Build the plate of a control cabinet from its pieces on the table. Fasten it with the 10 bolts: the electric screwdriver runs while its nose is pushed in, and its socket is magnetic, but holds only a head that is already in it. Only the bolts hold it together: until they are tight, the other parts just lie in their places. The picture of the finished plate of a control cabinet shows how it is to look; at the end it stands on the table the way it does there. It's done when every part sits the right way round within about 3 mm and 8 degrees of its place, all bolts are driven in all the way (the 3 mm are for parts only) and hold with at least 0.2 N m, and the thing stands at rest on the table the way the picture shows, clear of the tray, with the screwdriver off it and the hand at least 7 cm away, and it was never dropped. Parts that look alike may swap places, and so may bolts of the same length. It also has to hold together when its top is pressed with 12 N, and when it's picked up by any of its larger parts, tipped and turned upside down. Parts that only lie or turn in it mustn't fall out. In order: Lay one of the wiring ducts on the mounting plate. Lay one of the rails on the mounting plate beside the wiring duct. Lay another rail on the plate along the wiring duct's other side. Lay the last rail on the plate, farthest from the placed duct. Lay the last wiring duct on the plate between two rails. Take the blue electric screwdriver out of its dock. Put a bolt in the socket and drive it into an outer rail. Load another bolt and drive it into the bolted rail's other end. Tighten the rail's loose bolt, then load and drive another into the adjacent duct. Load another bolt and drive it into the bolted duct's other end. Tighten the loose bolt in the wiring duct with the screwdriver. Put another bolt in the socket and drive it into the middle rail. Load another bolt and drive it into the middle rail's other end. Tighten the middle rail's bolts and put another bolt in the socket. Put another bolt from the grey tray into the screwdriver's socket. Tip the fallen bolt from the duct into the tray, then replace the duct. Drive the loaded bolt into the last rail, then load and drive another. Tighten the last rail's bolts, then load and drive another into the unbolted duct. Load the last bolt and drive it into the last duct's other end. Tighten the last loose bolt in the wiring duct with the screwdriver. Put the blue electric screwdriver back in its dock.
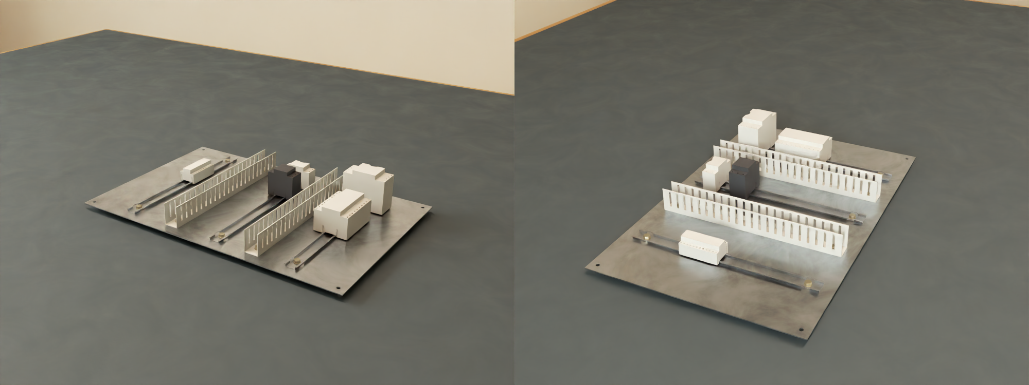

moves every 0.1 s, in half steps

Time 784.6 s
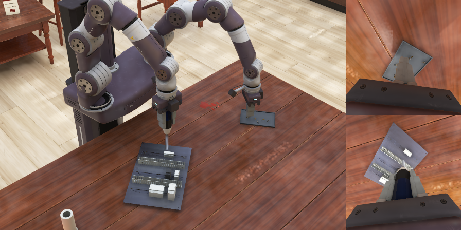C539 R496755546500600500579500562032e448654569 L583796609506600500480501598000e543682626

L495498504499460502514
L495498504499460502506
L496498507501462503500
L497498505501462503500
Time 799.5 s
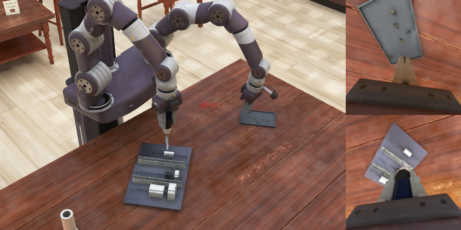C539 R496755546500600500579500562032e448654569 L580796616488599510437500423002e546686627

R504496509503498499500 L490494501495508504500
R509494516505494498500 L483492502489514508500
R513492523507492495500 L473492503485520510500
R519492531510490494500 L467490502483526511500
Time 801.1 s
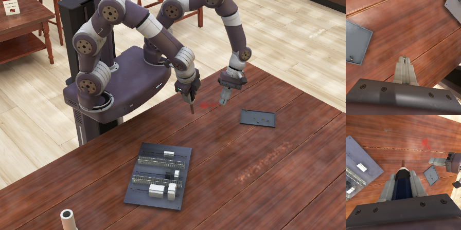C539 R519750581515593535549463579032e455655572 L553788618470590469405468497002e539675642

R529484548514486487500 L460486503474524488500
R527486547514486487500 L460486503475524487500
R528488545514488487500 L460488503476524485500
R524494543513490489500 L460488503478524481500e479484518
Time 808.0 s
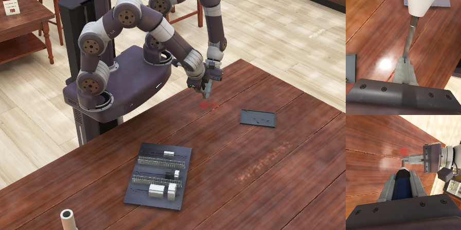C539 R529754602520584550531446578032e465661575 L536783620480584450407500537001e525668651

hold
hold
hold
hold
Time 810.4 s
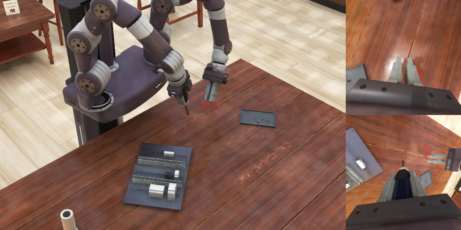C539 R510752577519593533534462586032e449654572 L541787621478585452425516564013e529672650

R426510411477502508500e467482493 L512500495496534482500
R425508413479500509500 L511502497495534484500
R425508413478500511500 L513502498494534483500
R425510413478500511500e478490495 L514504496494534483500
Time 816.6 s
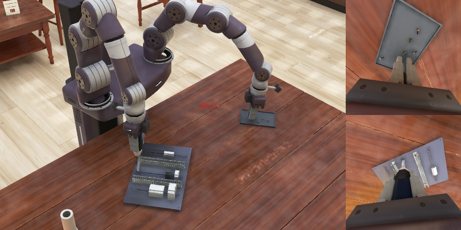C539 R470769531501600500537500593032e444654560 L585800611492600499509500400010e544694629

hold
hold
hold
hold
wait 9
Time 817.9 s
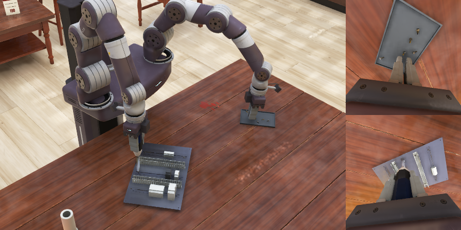C539 R470769531501600500537500593032e444654560 L585800611492600499509500400010e544694629

hold
hold
hold
hold
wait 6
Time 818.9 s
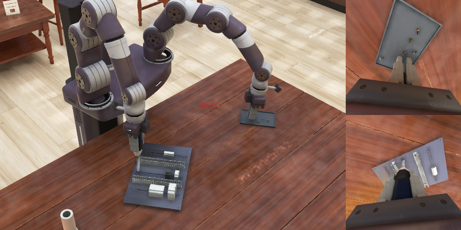C539 R470769531501600500537500593032e444654560 L585800611492600499509500400010e544694629

hold
hold
hold
hold
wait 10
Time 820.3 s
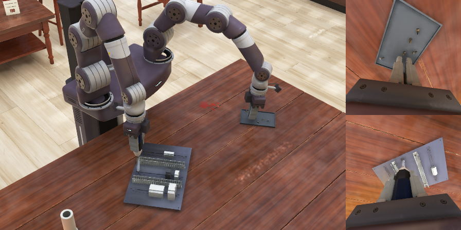C539 R470769531501600500537500593032e444654560 L585800611492600499509500400010e544694629

hold
hold
hold
hold
hold
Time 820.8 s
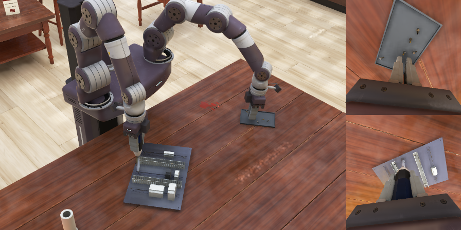C539 R470769531501600500537500593032e444654560 L585800611492600499509500400010e544694629

hold
hold
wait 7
R499498502
R498500499
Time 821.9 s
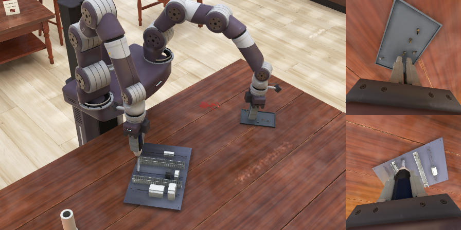C539 R470769531501600500537500593032e444654560 L585800611492600499509500400010e544694629

R498502499
R498502499
R497502501
R499502502
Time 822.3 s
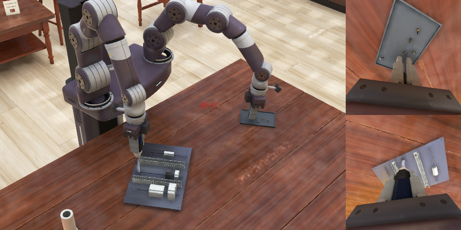C539 R470770531501600500537500593032e445654560 L585800611492600499509500400010e544694629

R499502502
R499500502
R499500502
R499500502
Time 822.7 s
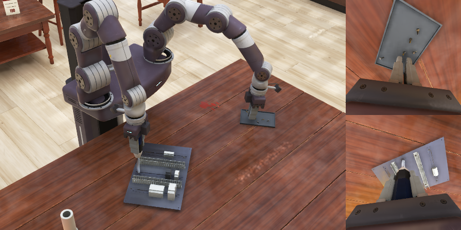C539 R471771531500600500537500593032e445655559 L585800611492600499509500400010e544694629

R499500502
R499500502
R497496501
hold
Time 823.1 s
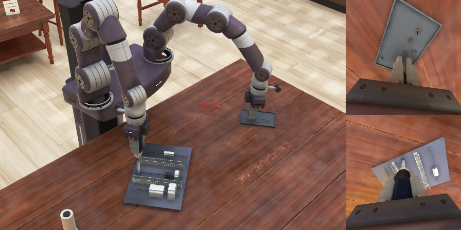C539 R471771531501600500537500593032e446655559 L585800611492600499509500400010e544694629

hold
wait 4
R499498502 L499500502
R500500504 L500506504500502500500
L501510507500504500500
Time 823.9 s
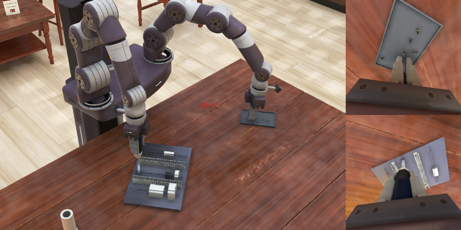C539 R471771531500600500537500593032e446655559 L585801611492600499509500400010e545695629

R496500500500500500500 L500510504
R496500498 L499508502
R500500500 L500506500
L500504500
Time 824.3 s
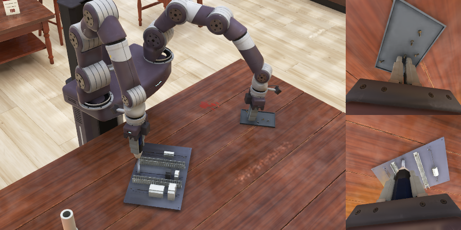C539 R471771531500600500538500593032e446655559 L585803611491600499507500400010e545696629

R496500503
R496500500
R497500496
R501500498
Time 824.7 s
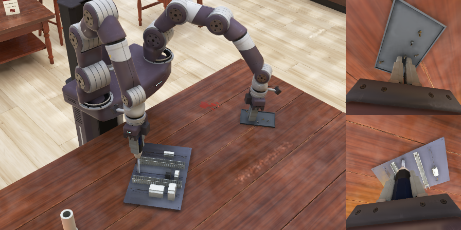C539 R470771531501600500537500593032e446655559 L586803611492600499507500400010e546696629

R501500503
R499500506
hold
hold
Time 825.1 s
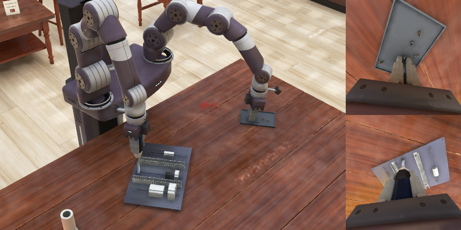C539 R471771531500600499537501593032e446655559 L586803611492600499507500400010e546696629

hold
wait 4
R498500499 L498498499500500500497
R498502499 L496498498500500500504
R498504499 L498498499500500500514
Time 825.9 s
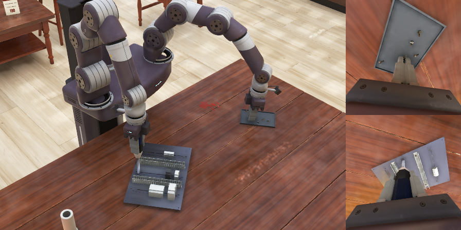C539 R471771531500600500537500593032e446655559 L585803611491600499507500400004e545696629

R497506501 L502498501500500500503
R497506501 L504498502
R498506499 L504498502
R498506499 L504498500
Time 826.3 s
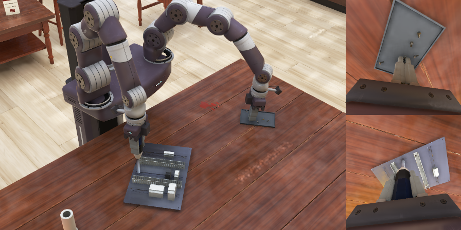C539 R471772531500600500537500593032e446655558 L586803611491600499507500400004e546697629

hold
hold
hold
L497498501500500500495
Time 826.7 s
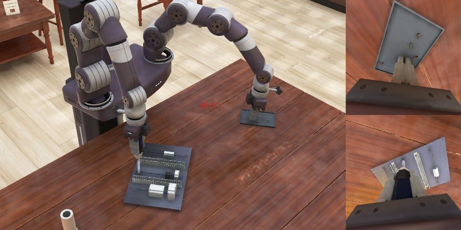C539 R471772531500600500537500593032e446655558 L587803611491600499507500400004e546697629

hold
hold
hold
hold
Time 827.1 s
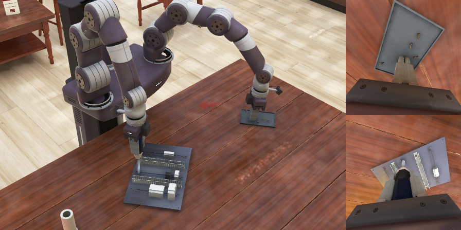C539 R471772531500600500537500593032e446655558 L587803611491600499507500400002e546697629

L497496501
L497492501
L497482501
L498474499
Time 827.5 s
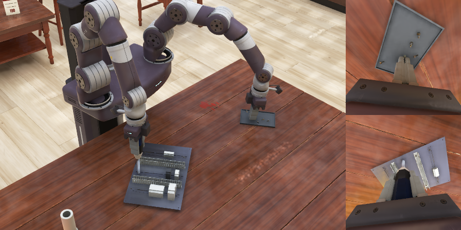C539 R471772531500600500537500593032e446655558 L586802611491600499507500400002e546696630

L500466500
L499466502
R497502501 L499478502
R497500501 L497492501
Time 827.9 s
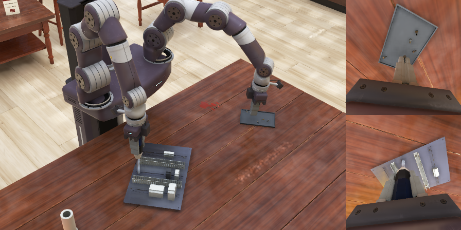C539 R471772531500600500537500593032e446655558 L586796612491600499507500400002e544692630

R497498501
R497494501
hold
hold
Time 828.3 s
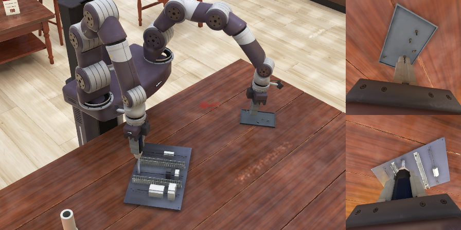C539 R470771531501600500537500593032e446655559 L586796611491600499507500400002e544692630

hold
hold
hold
hold
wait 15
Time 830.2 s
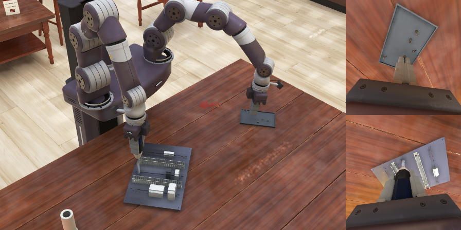C539 R470771531501600500537500593032e446655559 L586796612491600499507500400002e544692630

R497490501
R497478501
R497470501
R497470501
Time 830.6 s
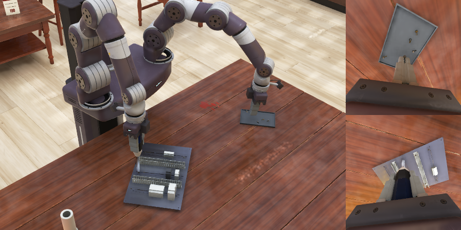C539 R470768531500600500537500593032e444654561 L586796611491600499507500400002e544692630

R500478500
R500488500
hold
hold
